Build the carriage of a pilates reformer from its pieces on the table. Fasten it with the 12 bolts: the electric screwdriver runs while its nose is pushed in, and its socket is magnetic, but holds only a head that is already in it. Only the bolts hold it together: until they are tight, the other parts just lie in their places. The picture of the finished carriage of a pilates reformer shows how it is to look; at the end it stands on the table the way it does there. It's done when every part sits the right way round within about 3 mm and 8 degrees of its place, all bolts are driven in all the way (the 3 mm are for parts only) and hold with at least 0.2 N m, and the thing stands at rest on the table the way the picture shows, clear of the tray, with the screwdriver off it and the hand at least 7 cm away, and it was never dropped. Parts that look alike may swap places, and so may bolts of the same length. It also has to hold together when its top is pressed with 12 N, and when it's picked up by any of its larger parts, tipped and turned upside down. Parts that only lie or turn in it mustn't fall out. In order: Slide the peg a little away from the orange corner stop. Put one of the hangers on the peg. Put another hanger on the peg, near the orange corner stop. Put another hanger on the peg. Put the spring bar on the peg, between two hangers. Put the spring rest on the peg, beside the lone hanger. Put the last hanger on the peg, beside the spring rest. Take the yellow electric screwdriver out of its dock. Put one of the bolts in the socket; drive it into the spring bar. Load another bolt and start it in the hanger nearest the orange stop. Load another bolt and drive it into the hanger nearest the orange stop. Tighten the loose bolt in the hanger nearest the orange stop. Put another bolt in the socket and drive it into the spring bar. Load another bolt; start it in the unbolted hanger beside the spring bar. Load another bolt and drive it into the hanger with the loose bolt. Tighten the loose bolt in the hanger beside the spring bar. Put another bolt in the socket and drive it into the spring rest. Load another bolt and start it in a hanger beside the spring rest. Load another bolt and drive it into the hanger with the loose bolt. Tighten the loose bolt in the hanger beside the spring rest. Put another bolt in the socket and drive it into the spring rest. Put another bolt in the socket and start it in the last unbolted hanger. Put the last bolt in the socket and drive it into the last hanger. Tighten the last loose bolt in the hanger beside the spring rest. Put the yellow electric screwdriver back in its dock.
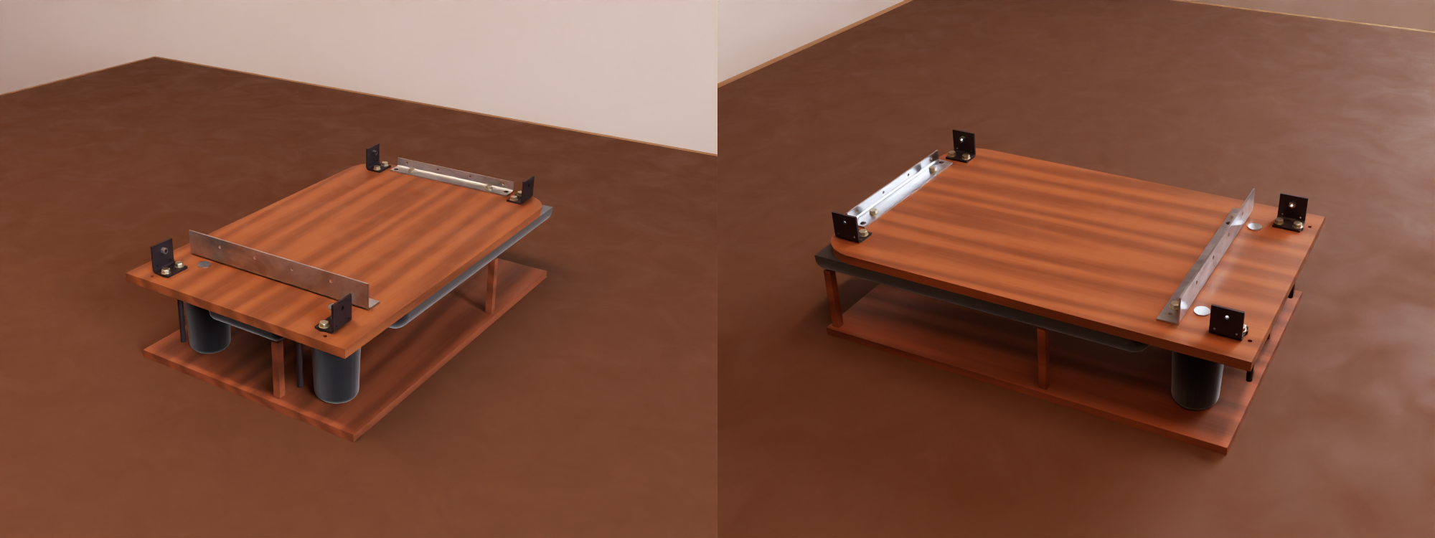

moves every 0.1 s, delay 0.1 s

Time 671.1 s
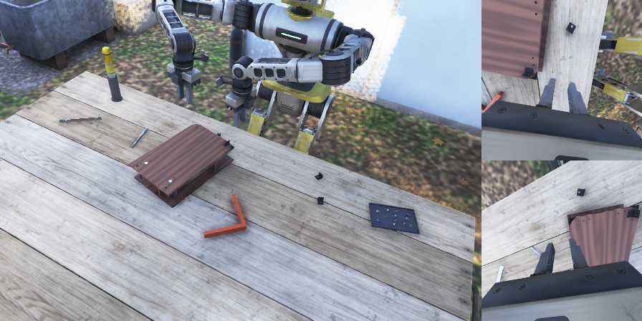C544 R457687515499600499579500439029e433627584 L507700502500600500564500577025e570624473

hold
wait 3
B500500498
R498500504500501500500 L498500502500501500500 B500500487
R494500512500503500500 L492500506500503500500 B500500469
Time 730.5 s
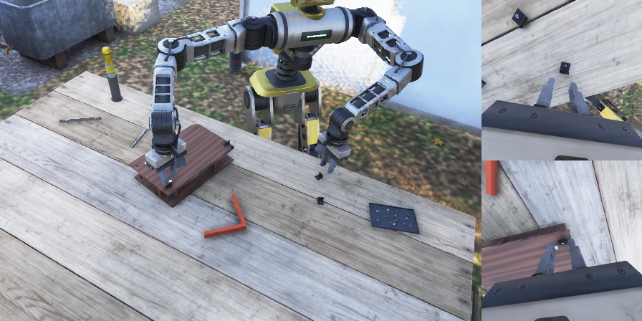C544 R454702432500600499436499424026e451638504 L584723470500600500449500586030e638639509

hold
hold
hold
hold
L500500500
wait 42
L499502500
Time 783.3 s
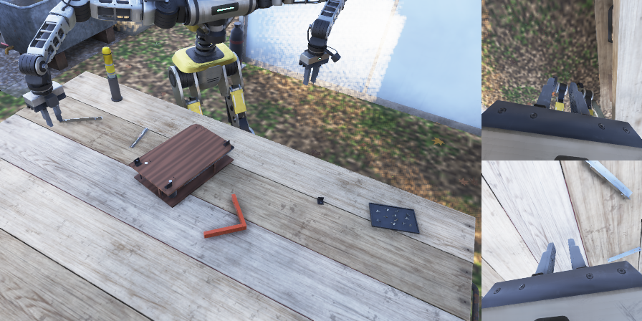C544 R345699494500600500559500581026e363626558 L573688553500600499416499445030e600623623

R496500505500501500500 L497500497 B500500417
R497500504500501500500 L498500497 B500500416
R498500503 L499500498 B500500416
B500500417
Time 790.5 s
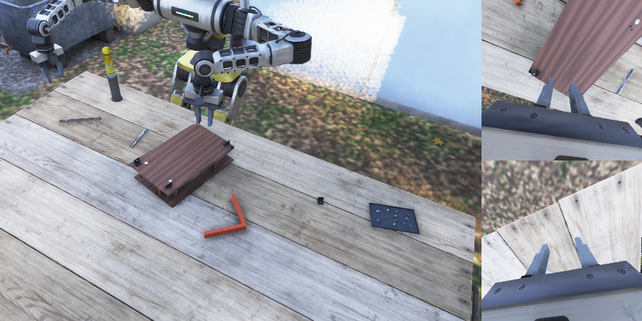C544 R318709569500600500555501583050e339643637 L477688484499600499404500529030e547625503

R525506461500480500504
R525506462500480500500
R526508462500480500504
R526508462500480500500
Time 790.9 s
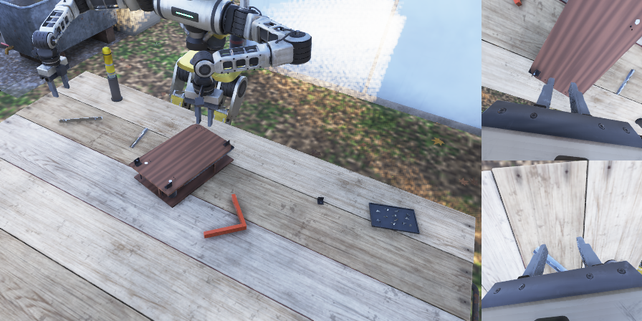C544 R330711551500600500527500596057e337648623 L477688484500600499404500529030e547625503

R527507462500480500503
R526507461500480500500
R524507463500481500500
R518506470499485500500
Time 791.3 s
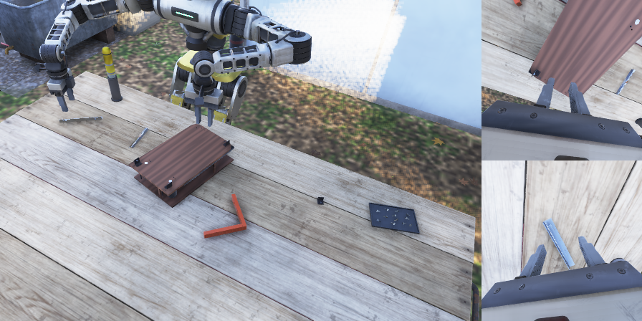C544 R343715532500600500492500600064e340654602 L477688484499600499404500529030e547625503

R511505479499490500500
R505503490
R502501497500499500505
hold
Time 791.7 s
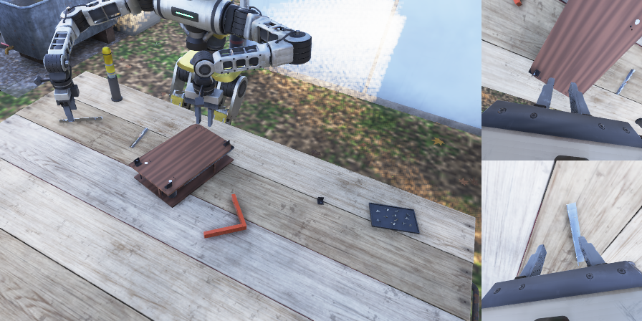C544 R347717525500600500480500598065e341656597 L477688484499600499404500529030e547625503

R500500500500500500497
hold
hold
hold
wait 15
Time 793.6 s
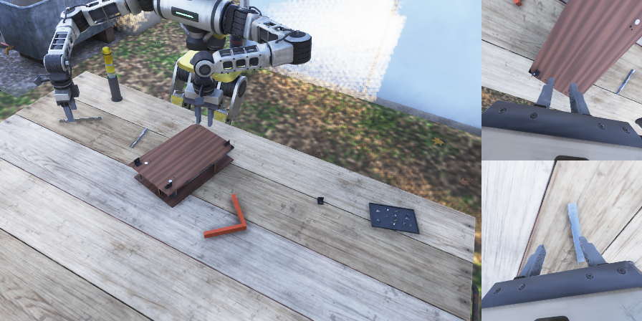C544 R347717525500600500480500598066e341656596 L477688484499600499404500529030e547625503

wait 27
R500501502500500500473
R502505508
R504509515500500500461
R505511517
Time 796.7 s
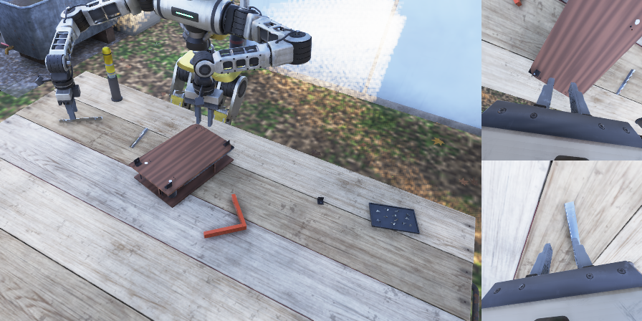C544 R348718527500600500480500598024e341656598 L477688484499600499404500529030e547625503

R505511515
R503507509
hold
hold
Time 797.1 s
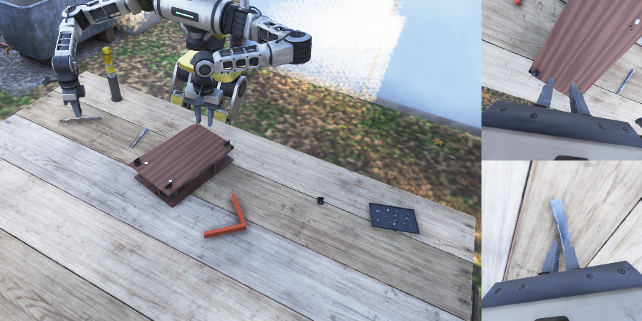C544 R349722532500600500480500598012e340657603 L477688484499600499404500529030e547625503

hold
hold
hold
hold
hold
hold
hold
hold
hold
hold
R500500501
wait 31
R500501500
R501504499
R502508499
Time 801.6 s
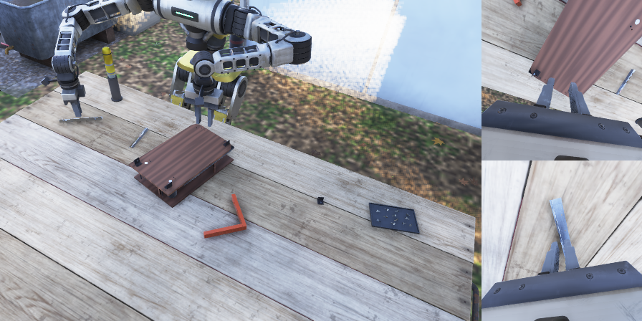C544 R349722533500600500480500598012e340657603 L477688484499600499404500529030e547625503

R501511500
R500512500
R500510499
R500508499
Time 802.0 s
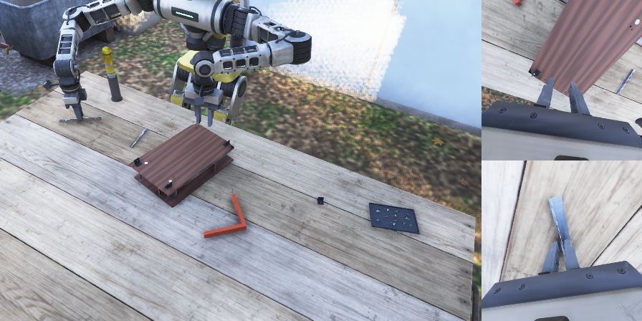C544 R350727532500600500480500598012e341659603 L477688484499600499404500529030e547625503

R499506500
hold
R500501500
hold
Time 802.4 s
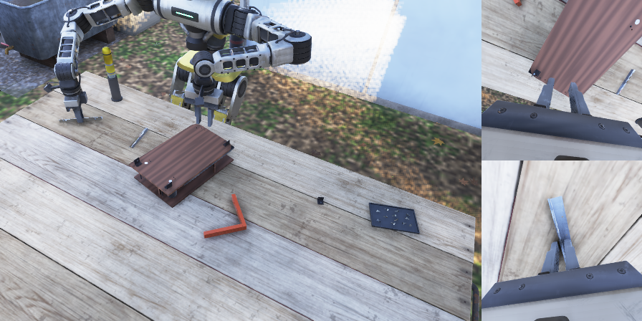C544 R350729532500600500480500598012e341659602 L477688484499600499404500529030e547625503

hold
R500500500500499500488
hold
R500500500
hold
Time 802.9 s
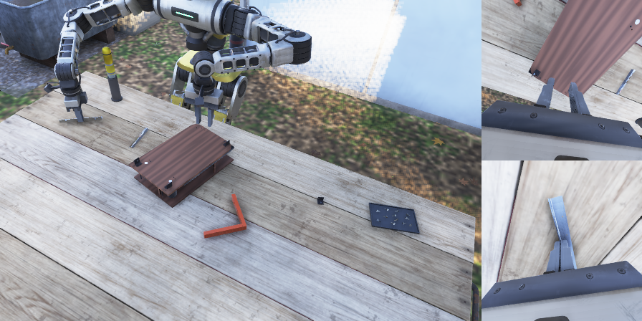C544 R350729532500600500479500598001e341660602 L477688484499600499404500529030e547625503

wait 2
R500499500
R500495500
R500491499
R500486499
R500483500
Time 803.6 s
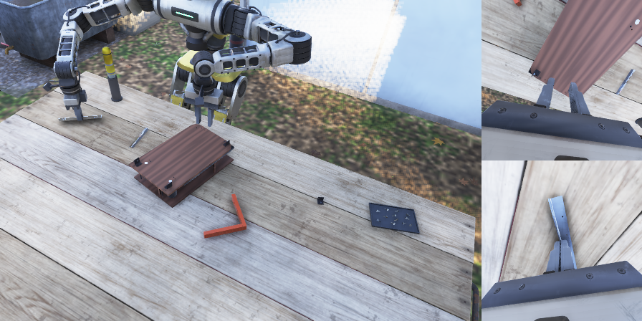C544 R350725532500600500479500598001e341658602 L477688484499600499404500529030e547625503

R500482500
R499484500
R499488500
R500491500
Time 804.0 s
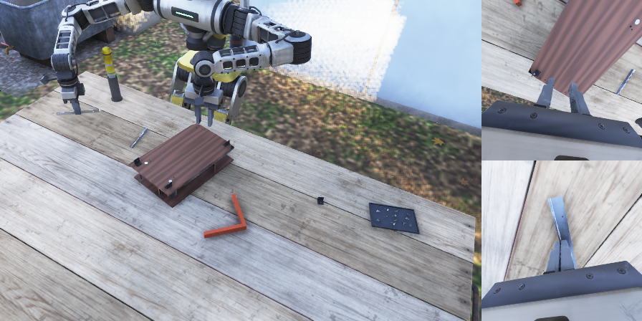C544 R349719532500600500479500598001e340656603 L477688484499600499404500529030e547625503

hold
R500499500
hold
hold
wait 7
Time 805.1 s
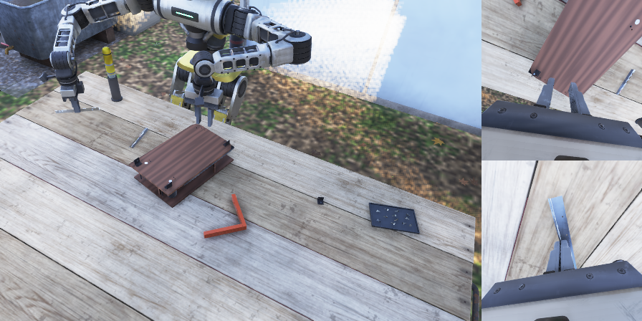C544 R350718532500600500479500598001e340655603 L477688484499600499404500529030e547625503

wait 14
R504495496500504497500 L496499502498504501500
R510487491501509493500 L489498505496510502503
R519477483502515488500 L481496508493518503500
R527469476504521483500 L474495510491525504496
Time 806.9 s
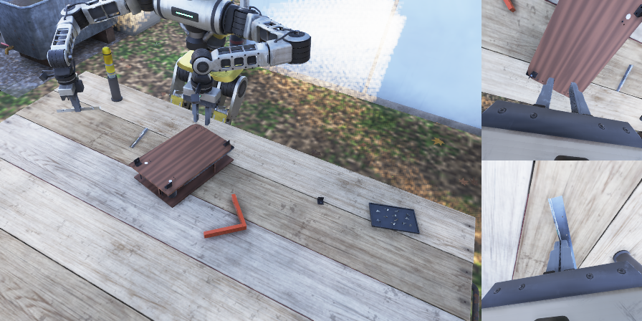C544 R354712528510599501492500600001e340655599 L473687486496600494410500544033e545625502

R530463473506523481500 L470494510489528504500
R529461474508523480500 L470494510488528502500
R529462475509522480500 L470493511487528501500e481491493
R531463475511522481500 L470492511486527501497
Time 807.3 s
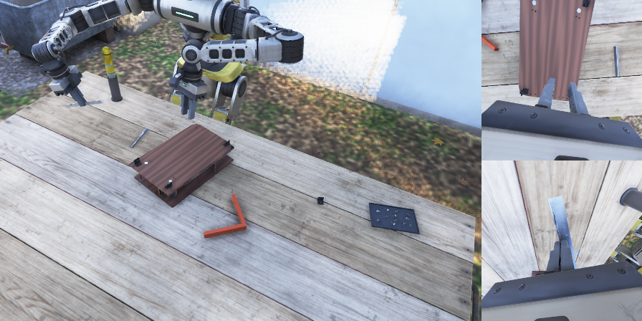C544 R367696517540592503525486596001e345653587 L459684491487597479436508577027e538622499

R532464475513521481500 L471492510485527500507
R532464475514520481500 L472493510485527499500
R532471477514518483500 L472494511485526498500
R533481480513514485500 L471494512484525497497e470489495
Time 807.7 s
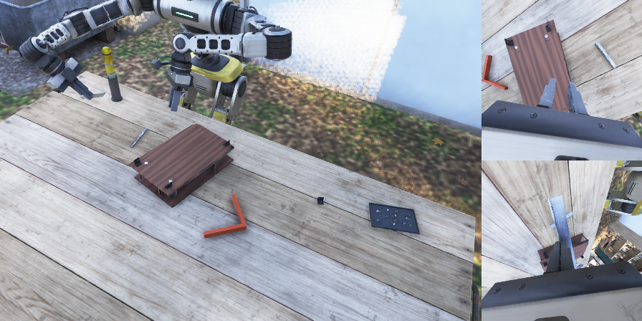C544 R381681506565576505544457579001e351651574 L446681495478591465472529592024e527619496

R529495487508509490500 L470494512483525495500
R522509496 L470494512483525494506
R513512501 L471492512482524494500
L472490512481523493500
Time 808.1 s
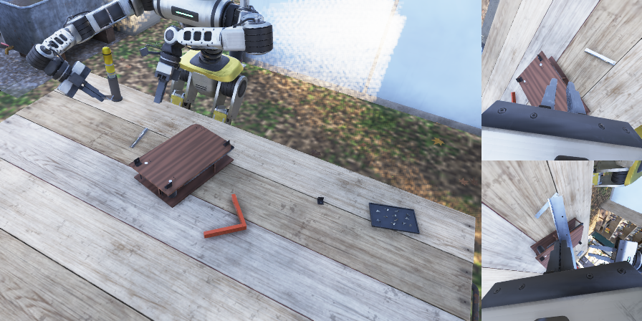C544 R391682503571570505546448572001e354653572 L433678500469582451510553584020e512614495

L472491512481522492500e462484507
L472493511481521491497
L472493511480521490500
L472491511479520490500
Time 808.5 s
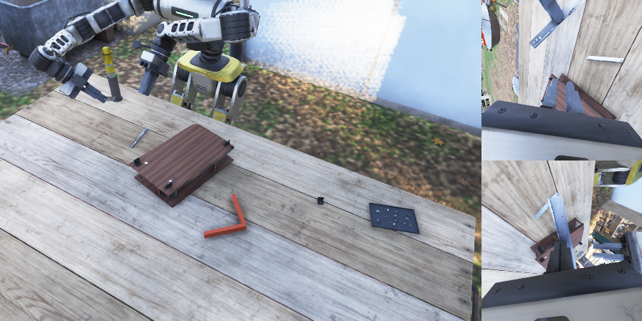C544 R391682503571570505546448572001e354654572 L420674505462570440543571556017e495608499

L471491511479519489500
L471491511478518488497
L472494508479516488507e465487523
L473497503482513490500
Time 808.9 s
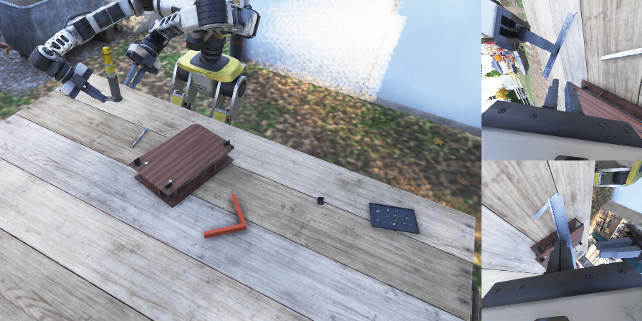C544 R391682503571570505546448572001e354654572 L408671510456557430566573517014e478602508

L478503494488508493500
L484509487
L489511486500501500500
L492508488
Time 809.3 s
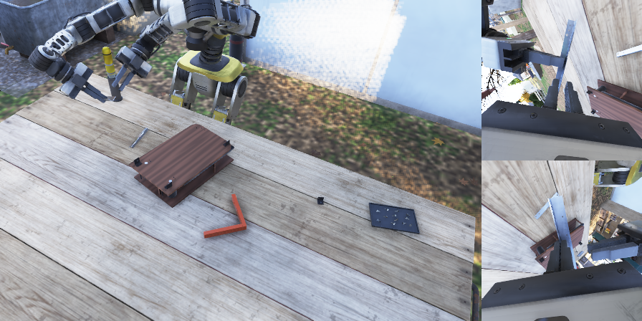C544 R391682503571570505546448572001e354654572 L400674506454552428572570505014e473604510

L495504493
L498502497
hold
hold
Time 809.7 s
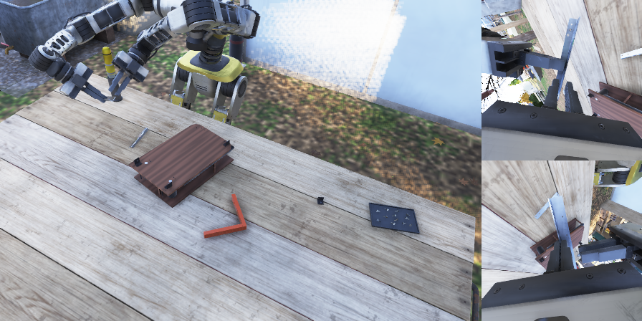C544 R391682503571570505546448572001e354654572 L399675504454552428571570505014e473605509

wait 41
L500501500
L499502498
L497504496
L496506495499500500500
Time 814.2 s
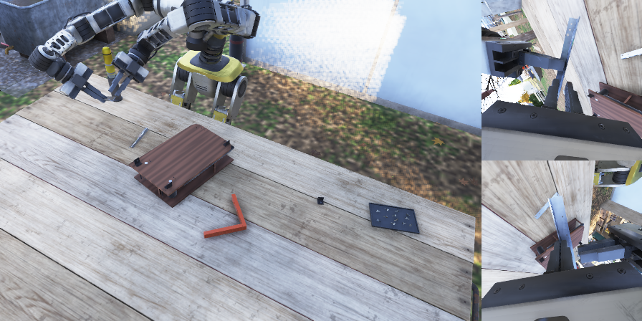C544 R391682503571570505546448572001e354654572 L398676503454552428571570505014e472606509

L497505495
L498504495
L498503495
L497503495
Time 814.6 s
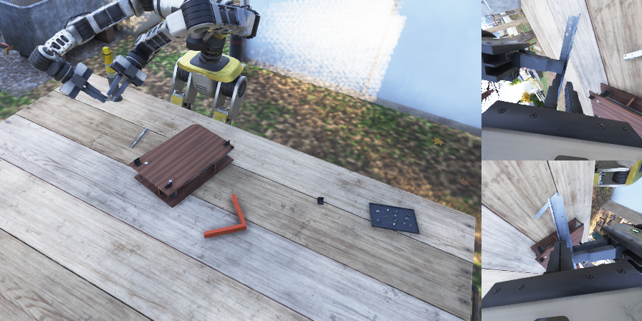C544 R391682503571570505546448572001e354654572 L397678500454551428571570504014e472607509

L497502496
L498502497
hold
hold
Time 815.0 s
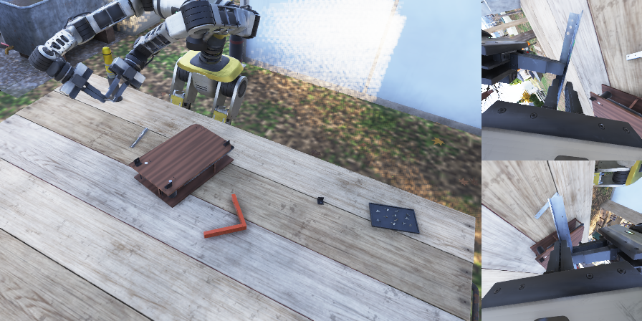C544 R391682503571570505546448572001e354654572 L396679499454551428571570504014e472608508

L500500500500500501486
hold
hold
hold
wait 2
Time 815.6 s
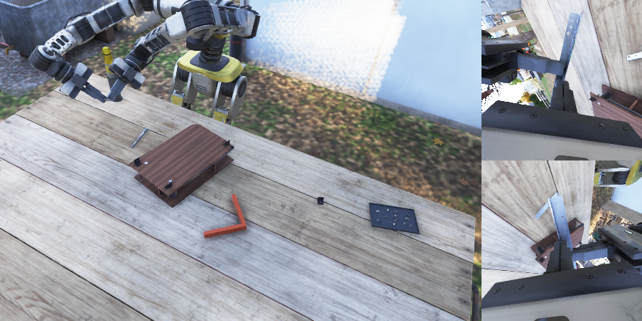C544 R391682503571570505546448572001e354654572 L396679499454551428571570504000e472608508

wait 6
R500500500500500500514
R500500500500500500510
hold
hold
hold
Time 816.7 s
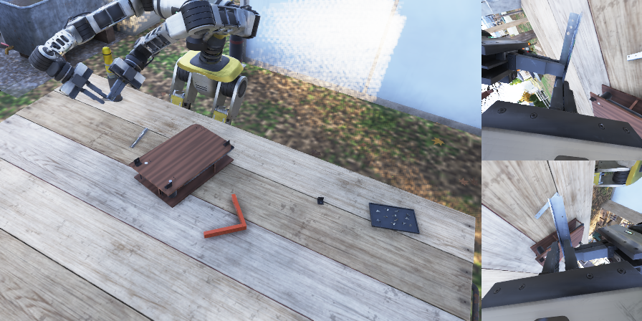C544 R391682503571570505546448572011e354654572 L396679499454551428571570504000e472608508

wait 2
R495496500
R489490500
R486486500
R486487500500500500504
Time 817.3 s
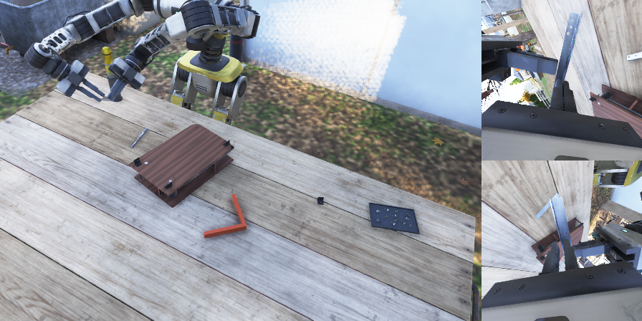C544 R387679503571570505546448572011e354651571 L396679499454551428571570504000e472608508

R488493504503503502500 L501501498503498502500
R491500509507507506500 L504502496507495505500
R491504517511513510500 L507503493512491509500
R488504524514518514503 L510503490515487512500
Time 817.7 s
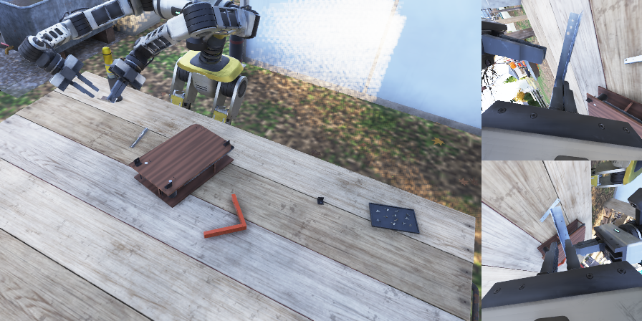C544 R383677507566575504558446561015e350650575 L397679497455555430565575517000e475610505

R485506527515522515500 L511505489517485513500
R484508526515523515500e484490527 L510506489518485514500e519510487
R484508525514524515500 L509505488517484514500
R485508526512524516505 L510504488517483513500
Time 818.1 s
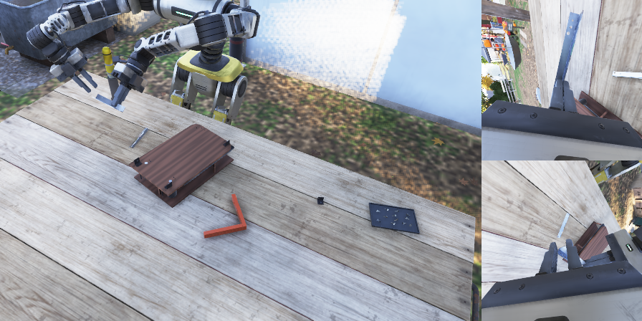C544 R377680517550587503582452530018e344647585 L401681493458563434544577546000e481614501

R486508527511525515500 L510504489517483512500
R485507527510526515503 L510505489516483512500
R485507526508526515500 L509506489516482511500
R486508526506526515503 L509505489516481511500
